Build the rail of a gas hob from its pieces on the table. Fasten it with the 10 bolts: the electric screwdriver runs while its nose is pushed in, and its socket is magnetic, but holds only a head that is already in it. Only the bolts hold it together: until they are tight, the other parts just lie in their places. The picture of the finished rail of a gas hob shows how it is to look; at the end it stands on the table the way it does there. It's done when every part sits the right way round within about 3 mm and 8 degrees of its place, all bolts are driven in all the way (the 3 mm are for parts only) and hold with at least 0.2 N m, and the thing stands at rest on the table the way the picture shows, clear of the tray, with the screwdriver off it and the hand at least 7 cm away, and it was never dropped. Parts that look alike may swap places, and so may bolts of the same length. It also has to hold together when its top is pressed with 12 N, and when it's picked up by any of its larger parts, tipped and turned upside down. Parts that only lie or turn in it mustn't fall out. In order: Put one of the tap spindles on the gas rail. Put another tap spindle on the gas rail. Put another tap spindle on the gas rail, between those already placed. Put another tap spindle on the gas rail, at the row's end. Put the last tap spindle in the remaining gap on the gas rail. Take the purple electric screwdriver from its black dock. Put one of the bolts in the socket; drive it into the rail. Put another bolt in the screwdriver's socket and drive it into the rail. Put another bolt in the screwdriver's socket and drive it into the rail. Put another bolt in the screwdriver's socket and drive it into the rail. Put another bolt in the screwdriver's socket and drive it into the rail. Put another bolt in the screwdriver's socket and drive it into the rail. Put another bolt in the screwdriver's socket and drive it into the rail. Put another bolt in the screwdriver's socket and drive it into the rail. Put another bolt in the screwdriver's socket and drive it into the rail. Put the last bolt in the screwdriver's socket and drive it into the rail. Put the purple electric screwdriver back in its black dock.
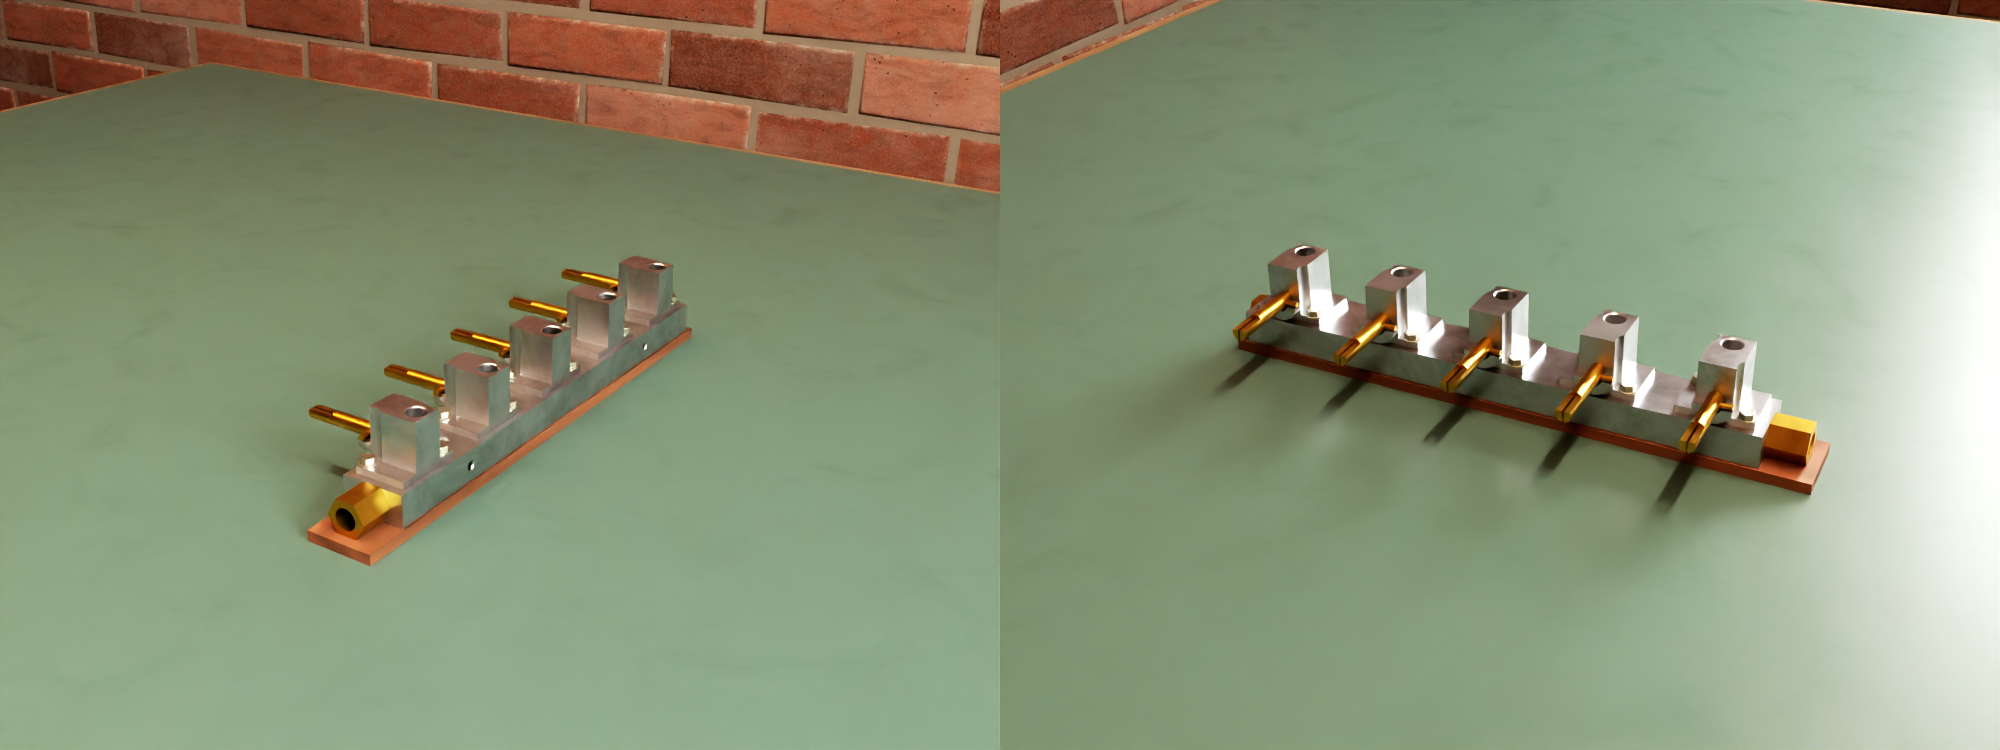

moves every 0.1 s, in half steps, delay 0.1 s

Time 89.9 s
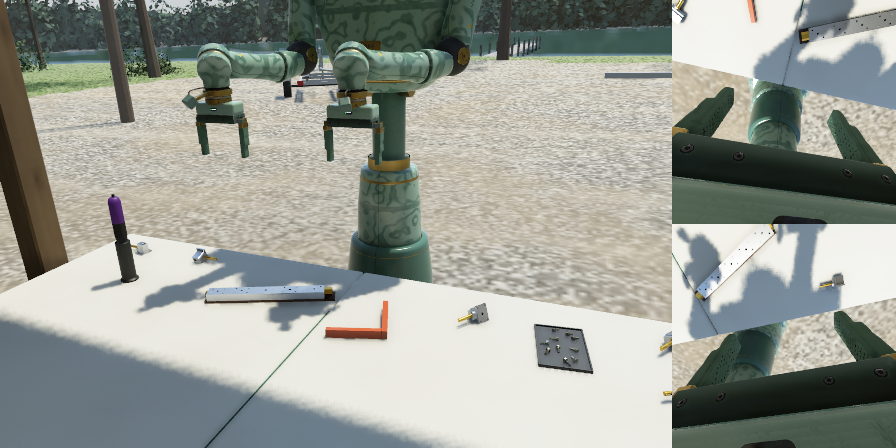C521 R424568566500600500409500542110e472515620 L503570542499600501409499542110e566515580

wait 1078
R491498505501494504500
R468496513507482515500
R438490523513468527500
R411480531519450540500e459506530
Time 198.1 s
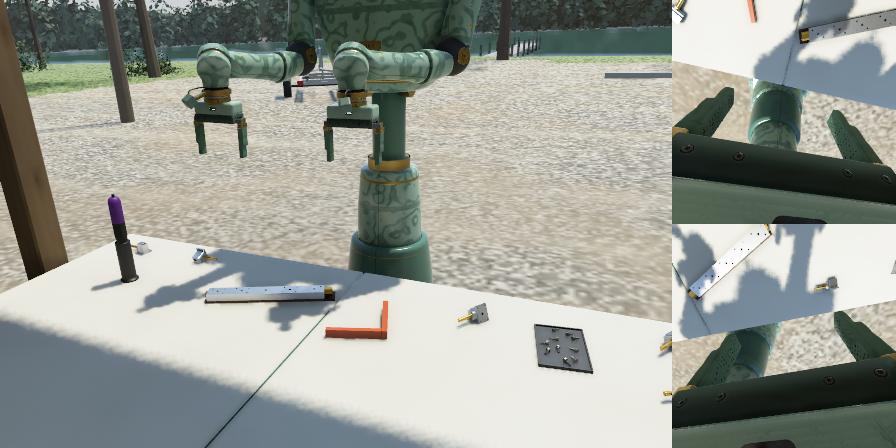C521 R421568567495600502407495537110e470515621 L503570542499600501409499542110e566515580

R389466539531432551500
R374452539545420559500e437502552 L501498502
R366432536559406565500
R374416527576398570500e421490568
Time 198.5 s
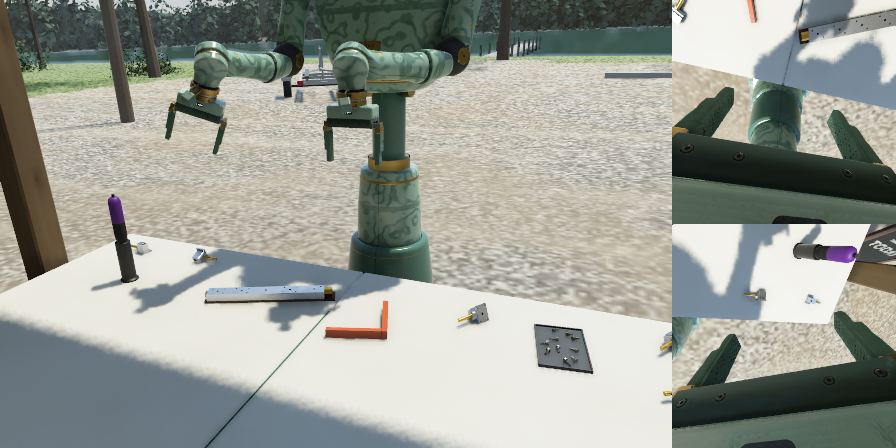C521 R397561574456589513410458485110e459516629 L503570542499600501409499542110e566515580

R389404514593396572500e415480574
R411402500609396574500e414470577
R442412485622398576500e416460578
R475438470624402575500e418448578
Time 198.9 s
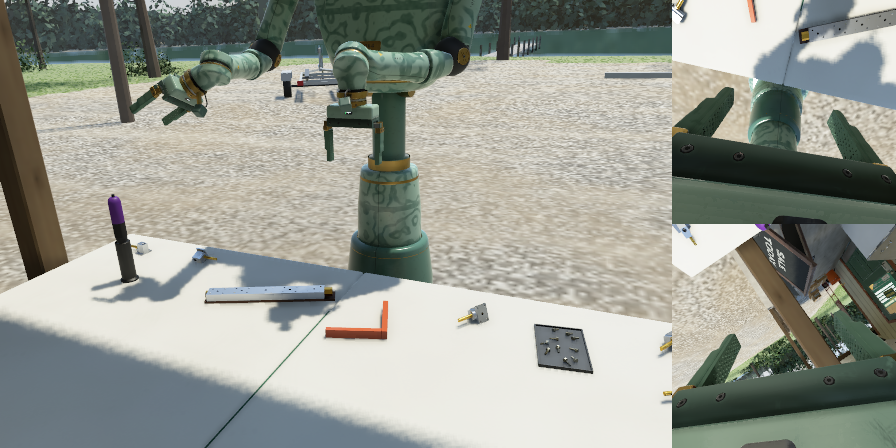C521 R373541577410544505480469407110e442512644 L503570542499600501409499542110e566515580

R503482459610404567500
R525528460595408551500e433440558
R537564479583416534500
R538582506576424526500e449438542
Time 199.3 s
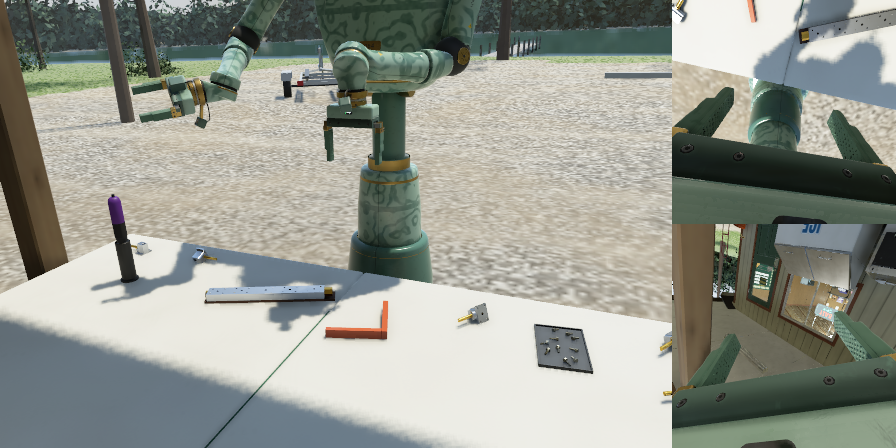C521 R373537569410511457542554427110e426500659 L503570542500600501409499542110e566515580

R537588530570434519500
R532582546561446513500
R526570554549458507500e470454523
R516550549537470505500
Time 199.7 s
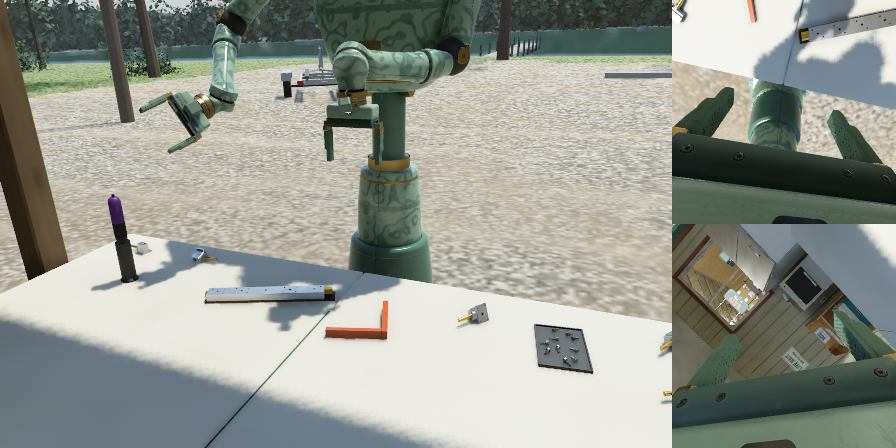C521 R381555574436530429551585490110e417489667 L503570542500600501409499542110e566515580

R509530533524480503500
R505514515
R501504504504498499500
hold
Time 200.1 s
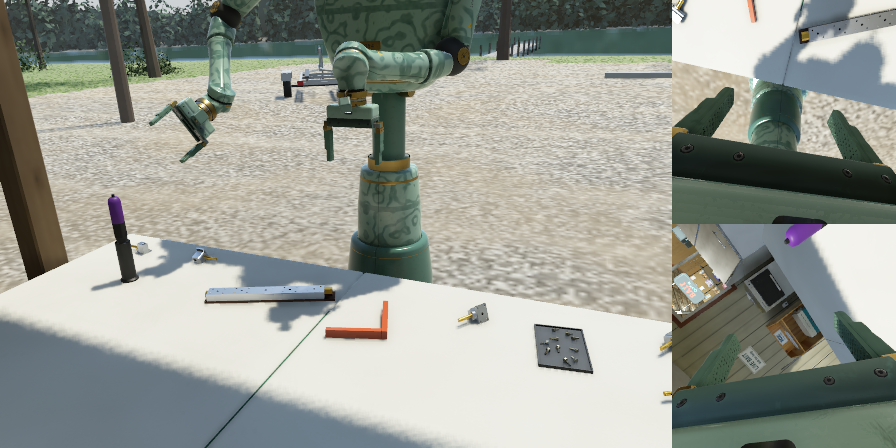C521 R383562582447542426548586515110e414483669 L503570542500600501409499542110e566515580

hold
hold
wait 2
R503498497500498500500
R508496487503492503500
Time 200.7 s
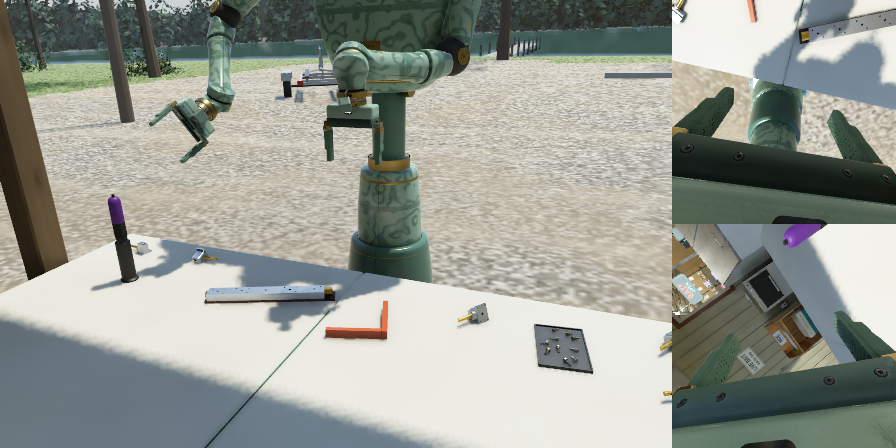C521 R383562582447543427549586516110e413483669 L503570542500600501409499542110e566515580

R518492471507480508500
R532488456511466513500
R545482445514454518500
R556476435519442525500
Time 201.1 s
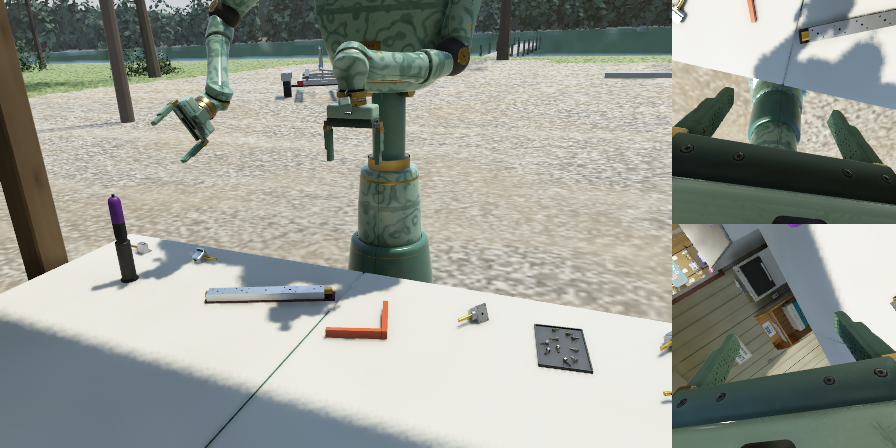C521 R387561576456544422541587526110e413483667 L503570542500600501409499542110e566515580

R567474434521432533500e478476471
R575472440522422541500
R579472451524414547500
R578474468524406553500
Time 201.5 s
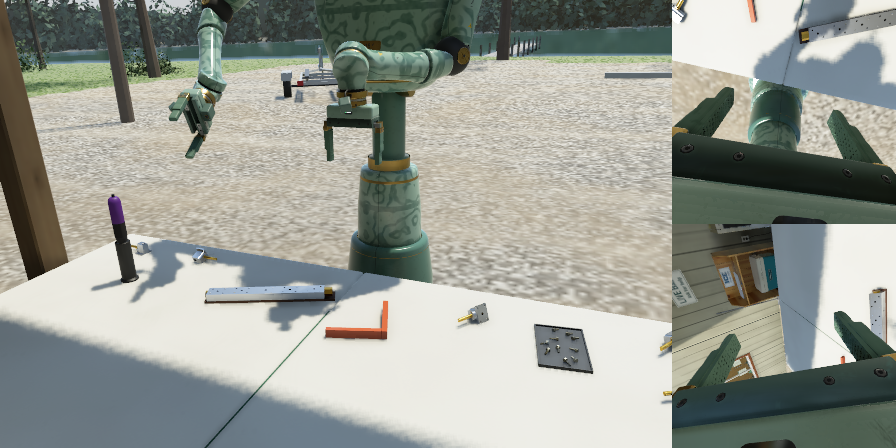C521 R401556562485550414499586550110e408478662 L503570542500600501409499542110e566515580

R573474484521402558500e477462474
R563476505521398563500
R545476523521396565500e479458480
R526482540521396565500e482456483
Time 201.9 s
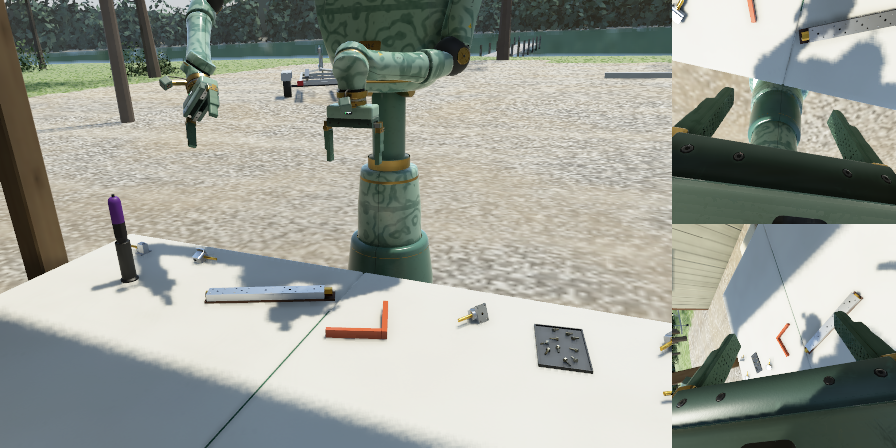C521 R415551559519565426431562537110e404471656 L503570542500600501409499542110e566515580

R507482553521396563500
R488482561521402558500e486460490
R473480564522406554500
R457474562525412549500e489462493
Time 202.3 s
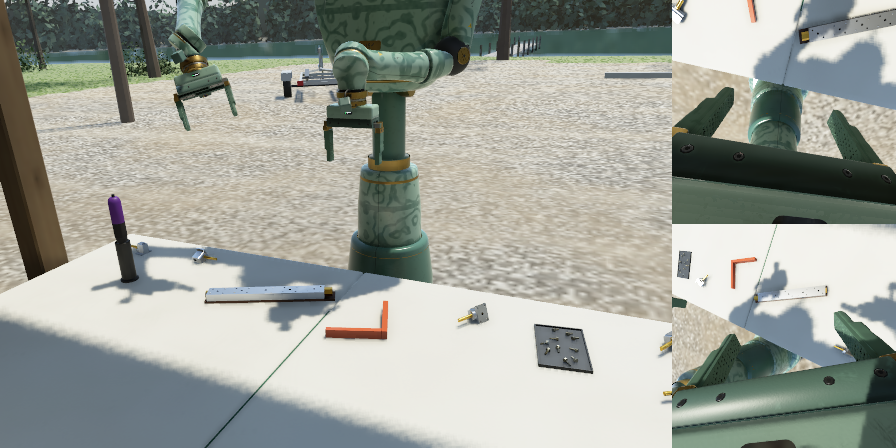C521 R417547569528586458405519477110e400462654 L503570542500600501409499542110e566515580

R452472560525422544500
R451472554523432539500e496470499
R452472547521442531500
R458474537518454523500
